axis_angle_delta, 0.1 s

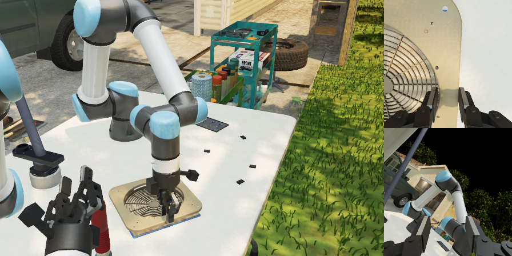R 438 -332 323, -47 79 39, 80 20 56, 48. L 484 -40 52, 1 -2 -100, 78 -62 2, 28. Camera 871 -792 732, -35 83 -44, 92 39 1

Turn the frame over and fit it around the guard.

right position: 0.0 0.0 0.0
left position: 0.0 0.0 -0.4; rotation: 0.61 0.80 -0.02 0.9; gripper: 1.8
